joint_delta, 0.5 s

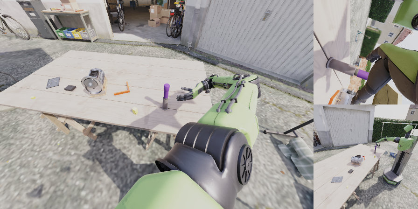R joints -39 81 50 98 -26, 320 -542 141, 88 36 -31, -36 93 3, 96, tips 15 -12 123, 21 105 124, 4 106 125, -13 107 122. Torso joints 639. Base. Head -48 50. Camera 102 -58 630, 43 -48 -77, -74 -67 0

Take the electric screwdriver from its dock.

R515469529536349500t500500500i500500500m499500499r500500500 B500500500 E500500
